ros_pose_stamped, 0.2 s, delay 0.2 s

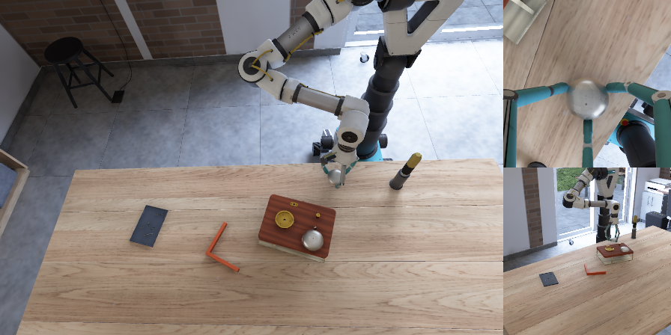R 408 -237 796, 3 0 -100, -100 6 -3, 66, tips 0 -40 199, 34 20 199, -33 20 199. Base. Camera 936 -462 1808, -49 -9 -86, -2 100 -9
pose: {position: {x: 0.4079, y: -0.2368, z: 0.7963}, orientation: {x: -0.685, y: 0.729, z: -0.012, w: 0.011}}
gripper: {position: 0.0656}
thumb: {thumb_x: 0.0000, thumb_y: -0.0396, thumb_z: 0.1993}
index: {index_x: 0.0336, index_y: 0.0202, index_z: 0.1990}
middle: {middle_x: -0.0330, middle_y: 0.0205, middle_z: 0.1992}
base: {forward: 0.0000, left: 0.0000, turn_left: 0.000}

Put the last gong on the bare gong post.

pose: {position: {x: 0.4503, y: -0.2589, z: 0.8378}, orientation: {x: -0.584, y: 0.811, z: -0.007, w: 0.008}}
gripper: {position: 0.0509}
thumb: {thumb_x: 0.0000, thumb_y: -0.0344, thumb_z: 0.1988}
index: {index_x: 0.0266, index_y: 0.0161, index_z: 0.1990}
middle: {middle_x: -0.0262, middle_y: 0.0163, middle_z: 0.1982}
base: {forward: 0.0000, left: 0.0001, turn_left: 0.000}
